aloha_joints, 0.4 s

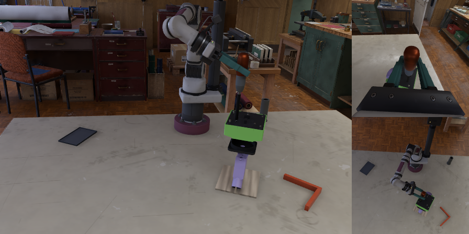R joints 20 29 68 25 112 43, 478 53 416, 22 85 -47, 97 -24 1, 34. Camera 1390 -289 674, -91 14 -40, 14 99 3
[0.350, 0.506, 1.195, 0.438, 1.950, 0.758, 0.43]

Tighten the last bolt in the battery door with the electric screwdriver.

[0.347, 0.511, 1.205, 0.442, 1.942, 0.754, 0.00]
